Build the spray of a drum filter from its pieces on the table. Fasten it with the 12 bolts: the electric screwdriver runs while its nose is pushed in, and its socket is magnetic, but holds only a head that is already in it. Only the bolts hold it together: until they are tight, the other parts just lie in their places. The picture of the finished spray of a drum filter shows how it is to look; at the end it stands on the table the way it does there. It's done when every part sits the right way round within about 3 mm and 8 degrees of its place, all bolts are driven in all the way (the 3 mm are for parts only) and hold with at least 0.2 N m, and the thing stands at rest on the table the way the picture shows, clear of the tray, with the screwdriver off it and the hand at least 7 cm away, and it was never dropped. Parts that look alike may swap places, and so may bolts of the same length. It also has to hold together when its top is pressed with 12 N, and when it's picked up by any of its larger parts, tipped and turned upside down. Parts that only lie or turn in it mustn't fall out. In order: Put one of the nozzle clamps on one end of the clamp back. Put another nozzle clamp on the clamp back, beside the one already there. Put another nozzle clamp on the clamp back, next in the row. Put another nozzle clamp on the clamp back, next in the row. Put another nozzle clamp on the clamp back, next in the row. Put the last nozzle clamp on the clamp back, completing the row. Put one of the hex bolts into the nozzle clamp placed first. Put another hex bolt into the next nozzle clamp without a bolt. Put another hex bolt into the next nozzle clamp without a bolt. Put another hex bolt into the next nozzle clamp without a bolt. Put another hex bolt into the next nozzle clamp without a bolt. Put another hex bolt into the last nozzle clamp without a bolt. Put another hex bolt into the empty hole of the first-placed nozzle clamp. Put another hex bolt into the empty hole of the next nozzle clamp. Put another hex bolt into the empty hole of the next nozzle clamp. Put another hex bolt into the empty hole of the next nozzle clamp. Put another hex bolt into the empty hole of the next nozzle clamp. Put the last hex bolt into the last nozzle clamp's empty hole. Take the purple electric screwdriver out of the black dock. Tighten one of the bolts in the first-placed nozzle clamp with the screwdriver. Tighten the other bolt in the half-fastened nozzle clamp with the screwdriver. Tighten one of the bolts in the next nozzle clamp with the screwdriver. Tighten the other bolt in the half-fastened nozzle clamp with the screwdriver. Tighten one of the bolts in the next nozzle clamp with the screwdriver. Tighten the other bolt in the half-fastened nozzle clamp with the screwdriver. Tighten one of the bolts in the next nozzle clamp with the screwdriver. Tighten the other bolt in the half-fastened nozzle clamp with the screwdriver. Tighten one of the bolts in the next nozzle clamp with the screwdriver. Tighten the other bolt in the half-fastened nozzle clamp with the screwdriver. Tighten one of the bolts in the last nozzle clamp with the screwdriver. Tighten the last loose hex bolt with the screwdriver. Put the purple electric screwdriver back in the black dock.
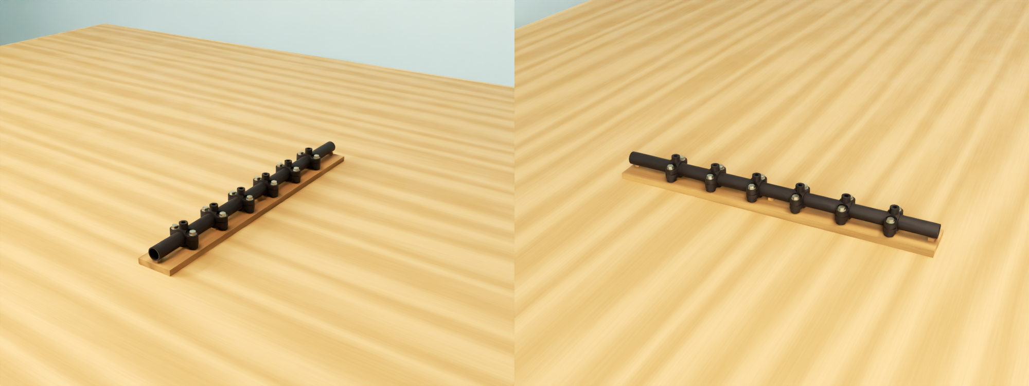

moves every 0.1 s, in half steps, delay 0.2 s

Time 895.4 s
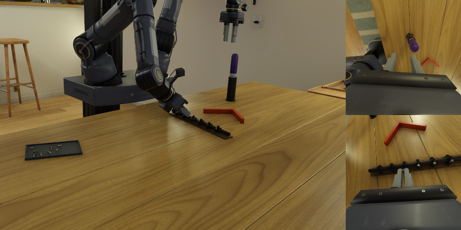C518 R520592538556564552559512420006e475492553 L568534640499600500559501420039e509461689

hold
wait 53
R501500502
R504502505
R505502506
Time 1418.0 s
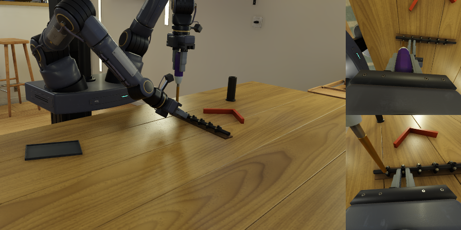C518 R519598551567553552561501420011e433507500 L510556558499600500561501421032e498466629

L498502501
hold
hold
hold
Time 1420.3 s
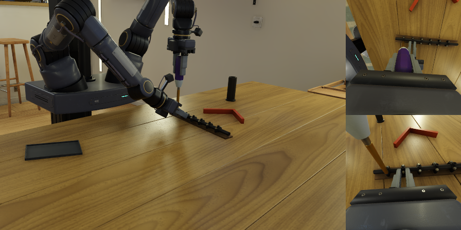C518 R519598551567553552561501420011e433507500 L511560558499600500561501421032e499467628

hold
hold
L497506502
hold
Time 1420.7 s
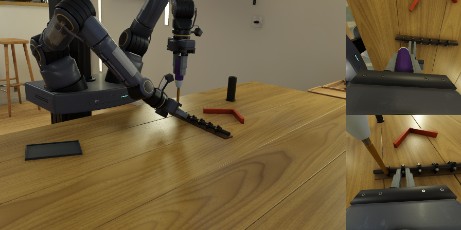C518 R519598551567553552561501420011e433507500 L511560558499600500561501421032e499467627

hold
L500504503
hold
hold
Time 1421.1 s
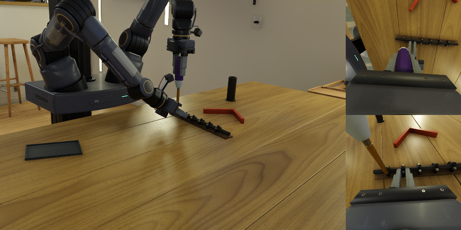C518 R519598551567553552561501420011e433507500 L510560558500600500561500421032e499467627

L498504501
hold
L498506501
hold
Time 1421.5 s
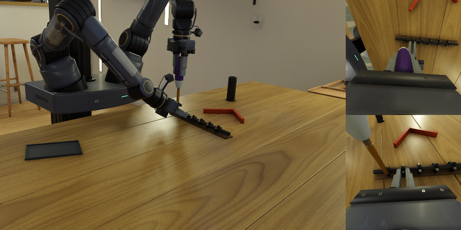C518 R519598551567553552561501420011e433507500 L511560558499600500561501421032e499467627

hold
hold
hold
hold
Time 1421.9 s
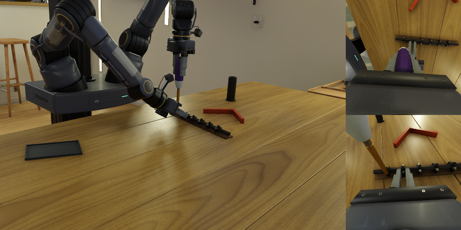C518 R519598551567553552561501420011e433507500 L511560558499600500561501421032e499467627

L498506501
hold
hold
hold
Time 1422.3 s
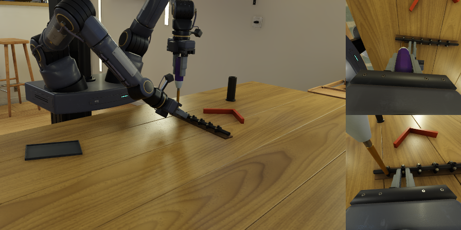C518 R519598551567553552561501420011e433507500 L511560558499600500561501421032e499467627

hold
hold
L500506503
hold
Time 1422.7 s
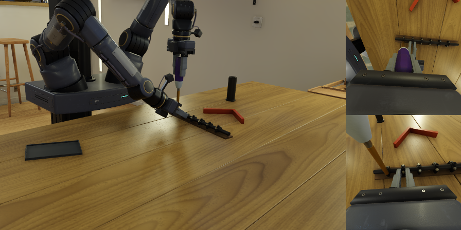C518 R519598551567553552561501420011e433507500 L511560558499600500561501421032e499467627

hold
hold
hold
L498506501
